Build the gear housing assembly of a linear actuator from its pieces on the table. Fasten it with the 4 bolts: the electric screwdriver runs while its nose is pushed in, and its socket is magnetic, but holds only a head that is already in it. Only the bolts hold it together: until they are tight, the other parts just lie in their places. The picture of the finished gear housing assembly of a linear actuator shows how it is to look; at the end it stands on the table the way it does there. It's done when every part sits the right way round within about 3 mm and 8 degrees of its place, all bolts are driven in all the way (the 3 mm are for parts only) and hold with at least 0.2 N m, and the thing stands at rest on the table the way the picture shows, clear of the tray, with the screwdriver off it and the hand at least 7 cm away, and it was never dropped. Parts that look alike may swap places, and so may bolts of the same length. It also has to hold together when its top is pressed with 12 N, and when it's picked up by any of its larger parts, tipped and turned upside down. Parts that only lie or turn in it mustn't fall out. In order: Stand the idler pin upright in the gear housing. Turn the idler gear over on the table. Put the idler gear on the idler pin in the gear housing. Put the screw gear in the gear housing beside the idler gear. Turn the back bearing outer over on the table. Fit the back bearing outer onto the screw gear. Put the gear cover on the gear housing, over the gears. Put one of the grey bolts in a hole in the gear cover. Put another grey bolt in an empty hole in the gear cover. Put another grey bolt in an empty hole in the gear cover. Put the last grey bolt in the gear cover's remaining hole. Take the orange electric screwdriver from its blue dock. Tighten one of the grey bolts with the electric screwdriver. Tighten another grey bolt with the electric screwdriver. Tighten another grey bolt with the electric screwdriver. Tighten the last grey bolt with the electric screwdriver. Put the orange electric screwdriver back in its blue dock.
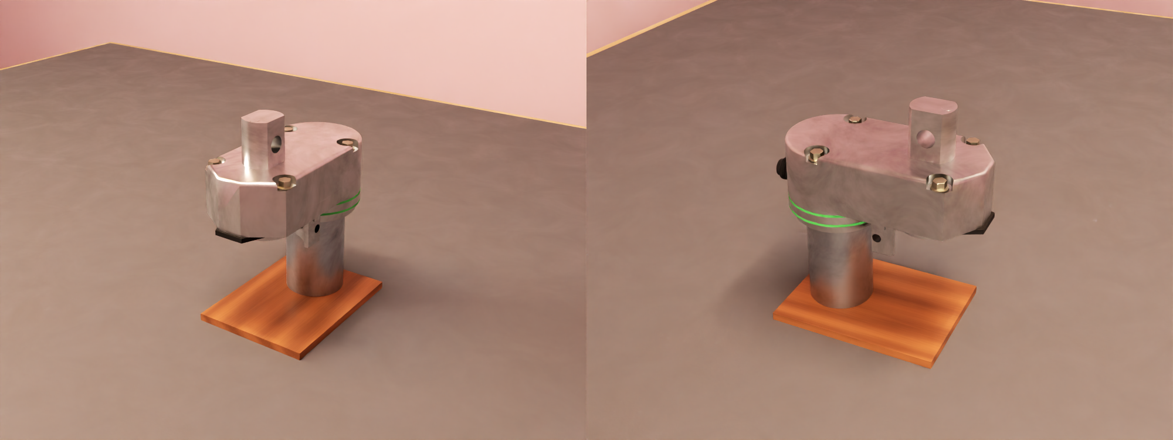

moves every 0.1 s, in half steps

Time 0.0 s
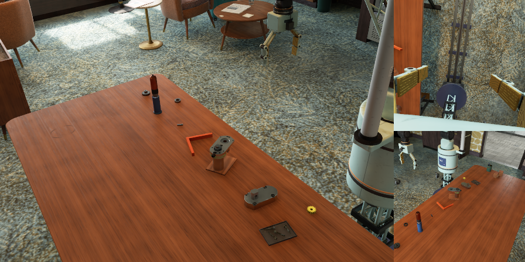C535 R586720702500600500584500554176e617536647

hold
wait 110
B501500502
B502500505
B504500509
B506500512
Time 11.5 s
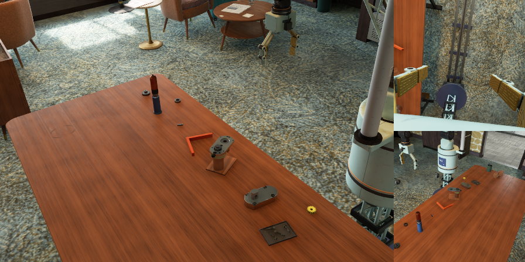C535 R583720702500600500583500555176e616536647

B508500516
B511500520
B513499525
B515499528
B517499532
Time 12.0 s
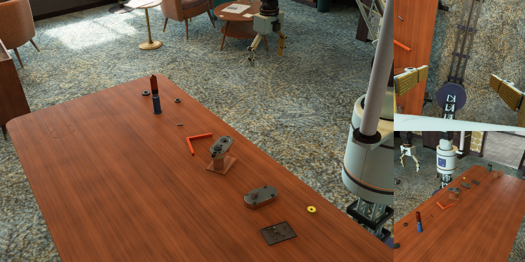C535 R568720700500600500579500562176e605536648

B520499535
B523498539
B526496542
B529495545
B532494548
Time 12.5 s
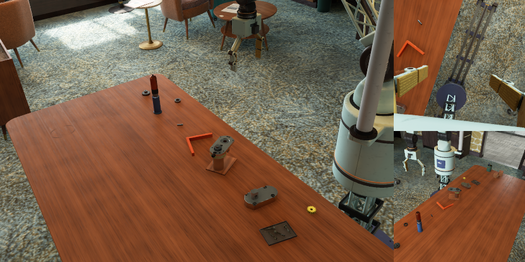C535 R541720694500600501569499573176e587536648

B535492552
B539489555
B542487557
B544484559
B547481562
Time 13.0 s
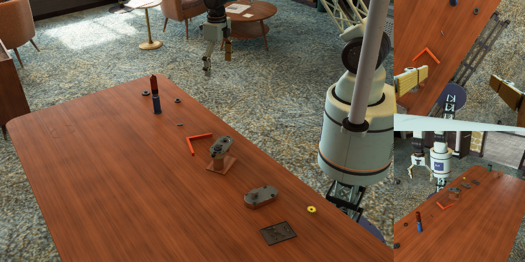C535 R507720686501600501552499585176e561536650

B550478565
B552473567
B553469568
B554465570
B555461572
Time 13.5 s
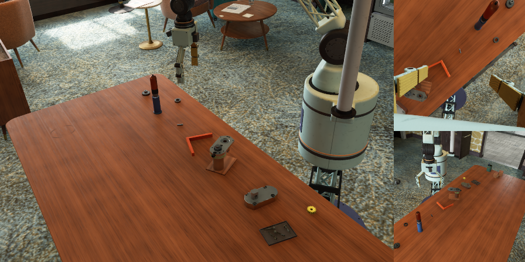C535 R471720676500600501530499595176e533536653

B556456574
B555451574
B554447575
B553443576
B550439577
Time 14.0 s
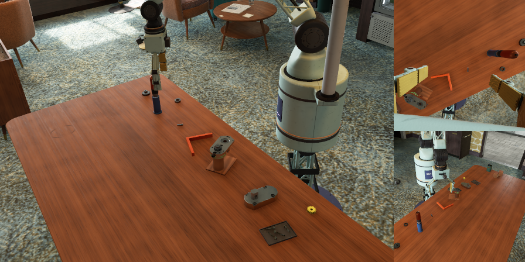C535 R440720663500600501503499600176e505536657

B547435578
B544433578
B540431578
B535429577
B531427577
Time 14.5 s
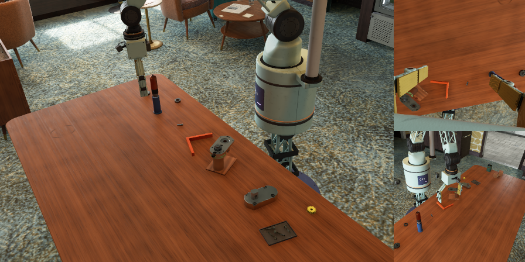C535 R421720651500600501476499597176e484536662

B527427577
B522427576
B517428574
B513430573
B510432572
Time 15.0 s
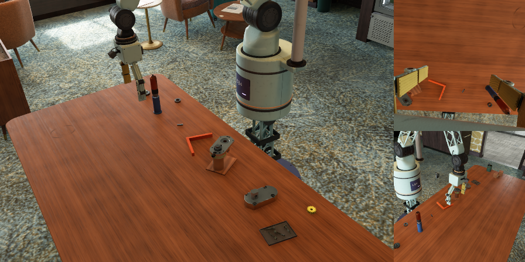C535 R415720640500600501451499587176e472536667

B505435571
B501437570
B499441567
B496445565
B493449563
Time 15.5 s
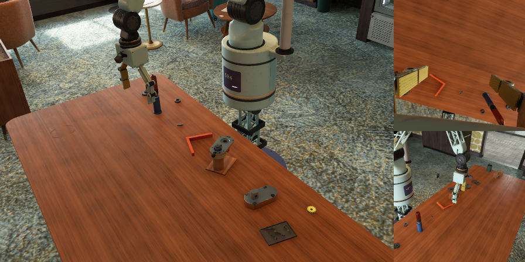C535 R422720631500600501431499572176e470536672

B492453560
B491456558
B490460555
B489465552
B489469549
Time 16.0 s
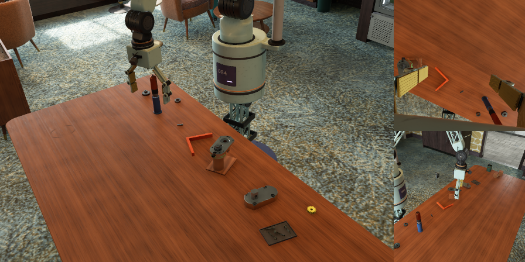C535 R435720626499600501418499557176e474536675

B489472546
B489475543
B490478540
B491481536
B491484532
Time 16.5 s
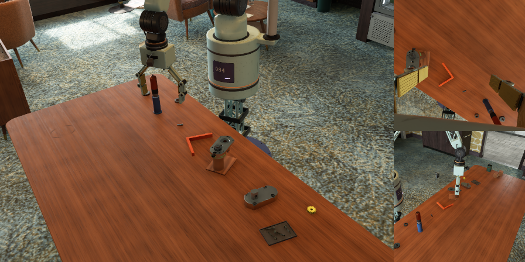C535 R449720623499600500411499545176e480536678

B492487529
B493489526
B494491522
B495493517
B496494513
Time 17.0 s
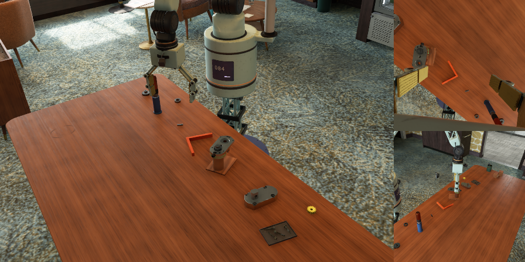C535 R458720622499600500407499538176e485536679

B498496510
B499498506
hold
hold
hold
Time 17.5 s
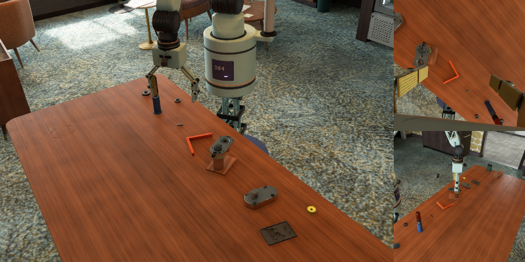C535 R460720621500600500407500536176e486536679

hold
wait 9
R500500500500500500494
R499500506502502499500
R498500511506506498480
R496502522511510495500
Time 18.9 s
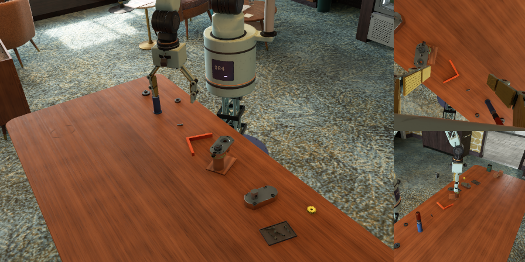C535 R460720622500600502407500538157e485536679

R495502531519516492478
R493502542523520488500
R494502546527522486472
R493504552527524483500
R492504555527526483472
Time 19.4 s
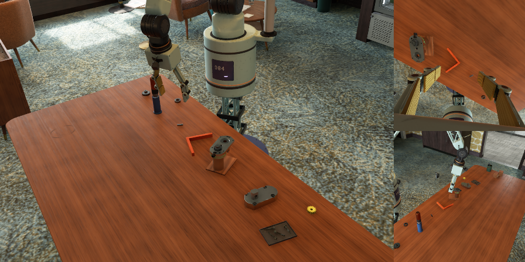C535 R458720633512597519416500554116e478541676

R492504555528526480500
R494504553528526480472
R492504550527524479500
R493504552525524477477
R492504550523526477500
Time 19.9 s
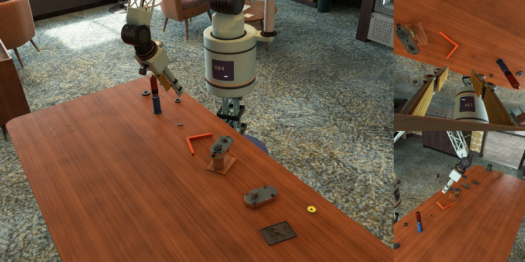C535 R456721647535588534430500572063e463550674

R493504552521526475490
R493502552520526473500
R490504551520524473500
R491504553519524472500
R493504552518526470500
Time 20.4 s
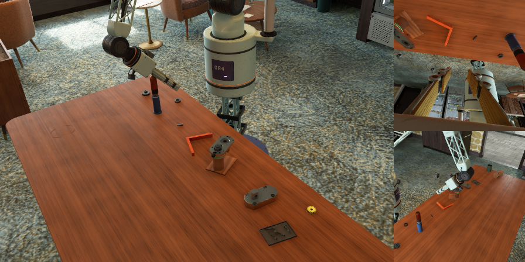C535 R455722660560571536448500586053e444561676

R493504552515526470500
R494502551515526470503
R494502551512526469503
R493502552511524470503
R492504547509522471503
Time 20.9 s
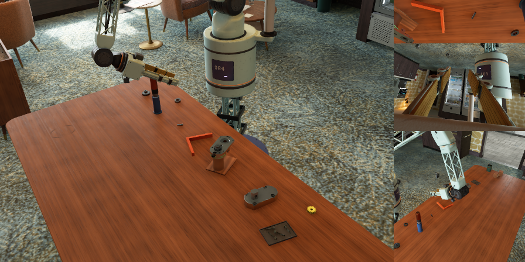C535 R453722673583549526470501595056e422575684

R496502540509520474496
R496502530506514481500
R497500520503510488500
R500500510503504493500
hold
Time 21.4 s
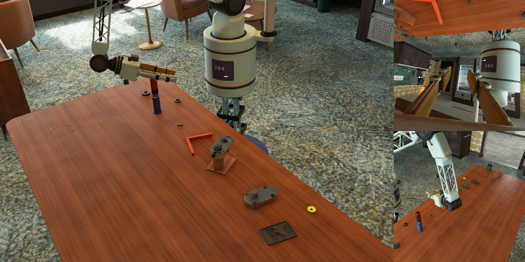C535 R452723680592535517482500598052e410584691

R500500500
hold
R498500501500500500500
R500500500
hold
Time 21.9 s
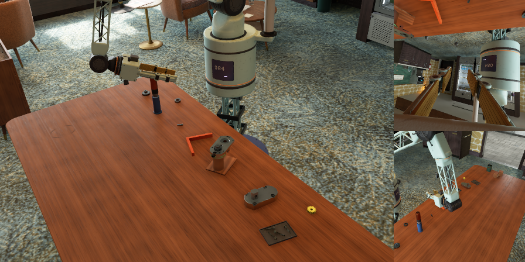C535 R452722680592534517482500598052e410584690

hold
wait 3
R500502500
R500506500
R500516500
R500526500e501526502
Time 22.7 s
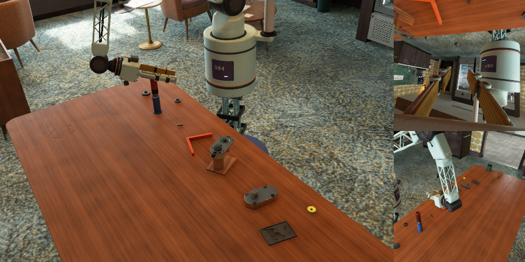C535 R452724680592534517482500598052e409585690

R500536500e505538504
R500544500e506546505
R500550500e505552504
R500558500e502560503
R500566500e504568502
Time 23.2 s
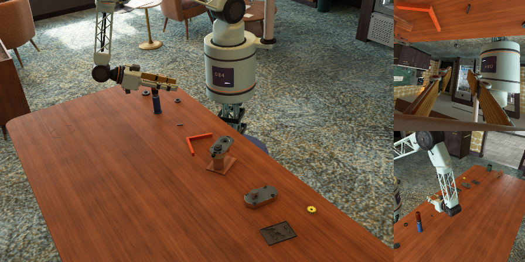C535 R452736680592534517482500598052e409597690

R500570500e506574505
R500574500e510578507
R500576500e514582510
R500578500e519584513
R500580500e523586515
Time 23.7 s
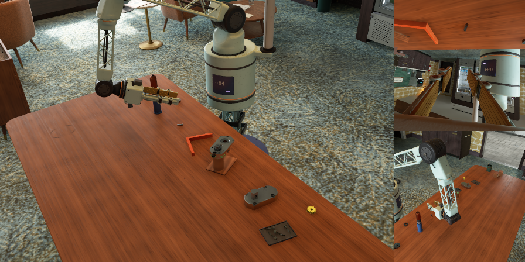C535 R452756680593534517482500598052e406616688

R500576500e527586520
R500574500e532584524
R500570500e536582526
R500562500e540576528
R500556500e544570530
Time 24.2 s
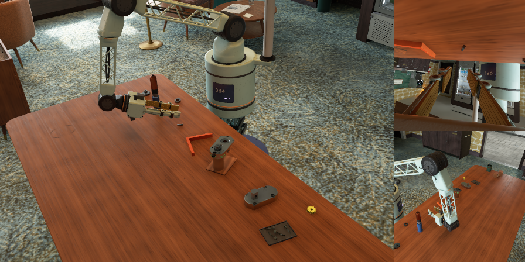C535 R452774680593534517482500598052e404634687

R500548500e544564530
R500540500e545558532
R500530500e544548530
R500522500e543538529
Re539528527
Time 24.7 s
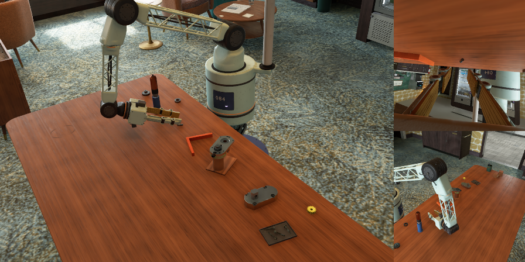C535 R452784680592535517482500598052e406643687

Re535520524
Re528516519
Re520514515
hold
hold
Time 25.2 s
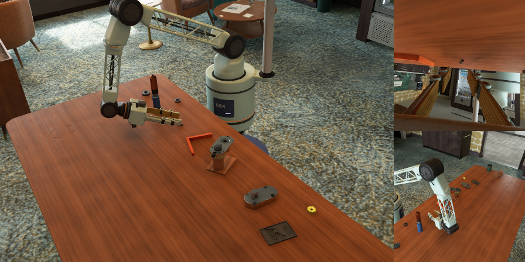C535 R452784680592535517482500598052e410644690

hold
hold
hold
R500502500
hold
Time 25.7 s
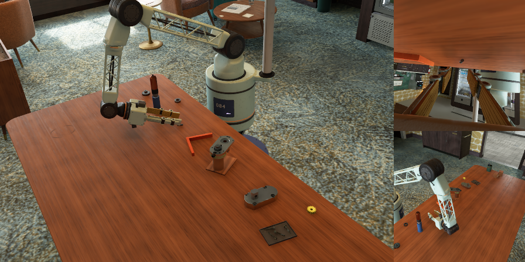C535 R452784680592534517482500598052e409645690

hold
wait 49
R500502500500500500470
R500504500500502500500
R498506501500504500500
R498508501500506500500
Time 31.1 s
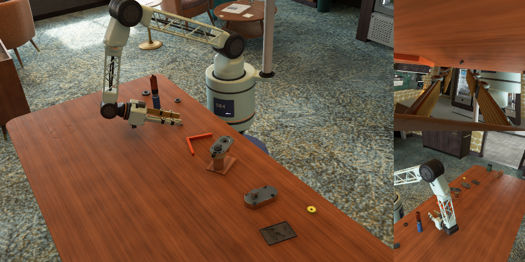C535 R452785680593534516483500599038e409646690

R498510501499506498500
R500512503499506498500
R498512504500506500500
R498512504500508500500
R497512502
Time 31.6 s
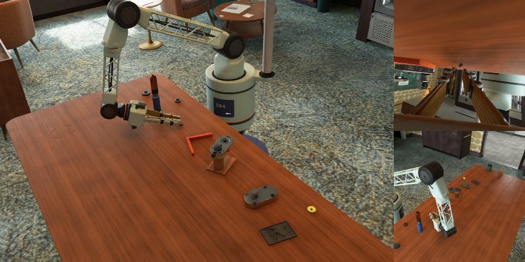C535 R452788681594533511489500599022e405648693

R500512503500506500500
R501510502
R501508502
R500508500
R500508500
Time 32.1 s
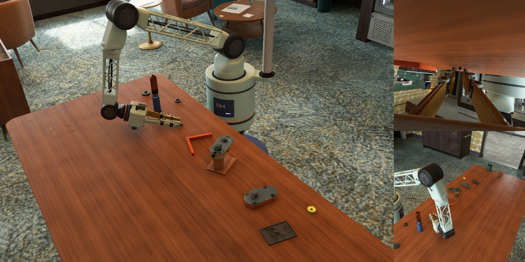C535 R452790682594533508491500600022e403650694

R500508500
R500508500
R500500500
hold
hold
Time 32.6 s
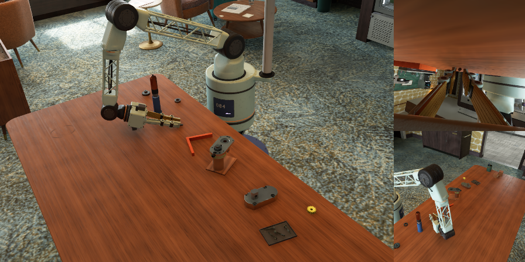C535 R452791682594533508491500600022e403651694

hold
hold
hold
R500500500500502500478
hold
hold
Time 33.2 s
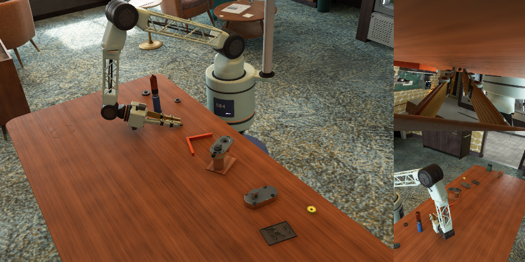C535 R452791682594533507492500600012e403651694

hold
hold
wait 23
R500498500
R500492500
R500482497
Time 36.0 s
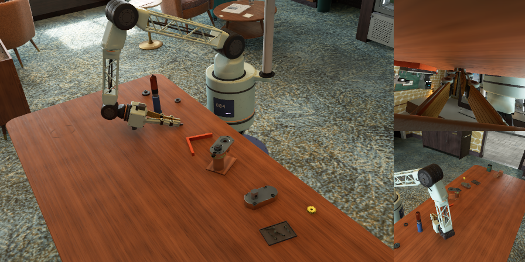C535 R452790682594533507492500600008e403650694

R502472496500498503500
R507456490500496507500
R516438481500496510500
R523422471499494516500
R530414464497492520500
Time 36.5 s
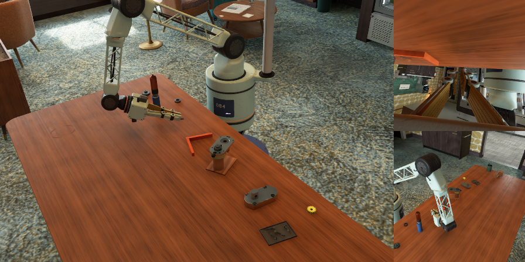C535 R454777678591541510489500599008e415634695

R534410458496492522500
R536412454497492524500
R537418452496490525500
R540426447494490526500
R544436441492490530500
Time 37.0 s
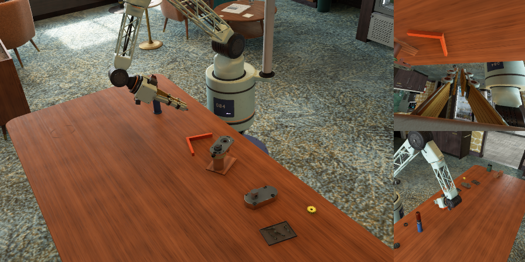C535 R464756666577562516480500598008e446604696

R548448436490488531500
R550460435490488534500
R548468434490490534500
R550472435487490534500
R550474432484488533500
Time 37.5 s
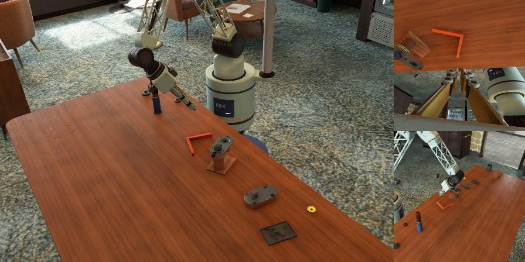C535 R476745649552583518469499595008e477587698

R550476432484488533500
R548474434483490534500
R548476434483490534500
R549474431482488533500
R547478425482488533500
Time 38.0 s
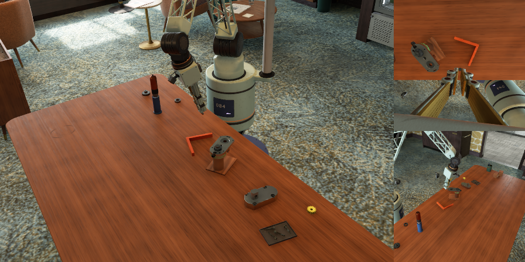C535 R489739631523597512459499591008e501578703

R547482422480488534500
R547496422480488534500
R548510426479486532500
R549530431478486531500
R550548440478488531500
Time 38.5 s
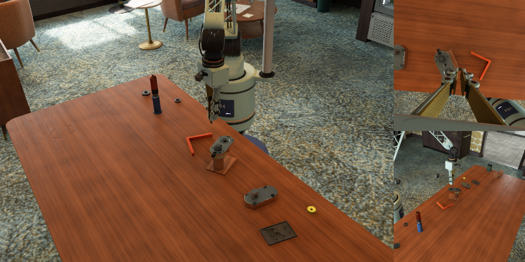C535 R501739611493600498449498586008e518577702

R549562448477488529500
R541564458479488525500
R532554470484490519500
R523540481488494511500
R513526491492496506500
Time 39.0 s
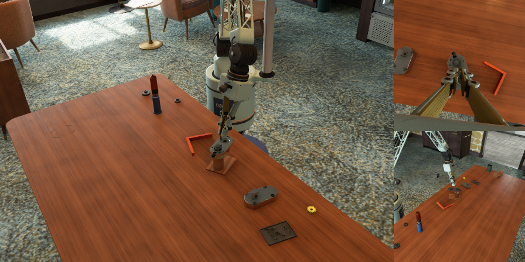C535 R512753601474595483442499581008e530582692

hold
R500506500
R498502501
hold
hold
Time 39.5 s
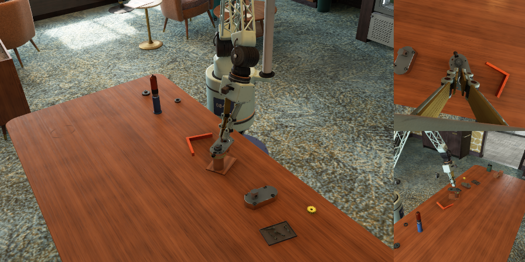C535 R512754601474594480441500581008e531583691

hold
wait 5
R497502502
R496504505
R496506505
R496506505
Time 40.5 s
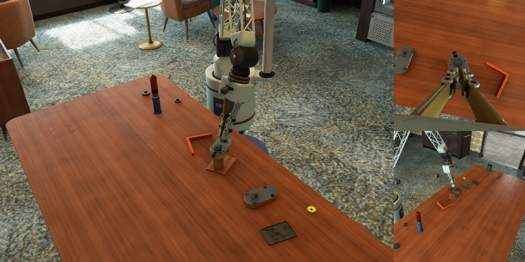C535 R512755602474594480441500581008e530583691

R497508502501498502500
R498510501
R500512500
R500512500
R500512500
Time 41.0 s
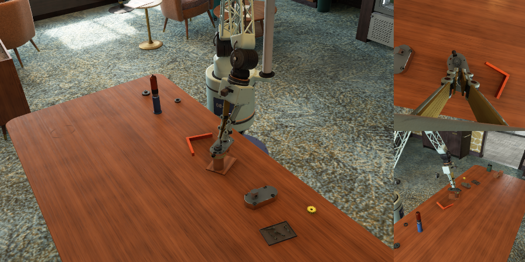C535 R511758602473594481440499580008e531584689

R500510500
R500508500
hold
R500504500
R500506500
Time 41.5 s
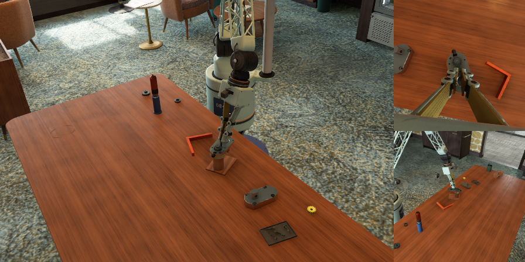C535 R511759602473594481440499580008e531585688

R500508500
R500506500
R500504500
R498506501
R500508500
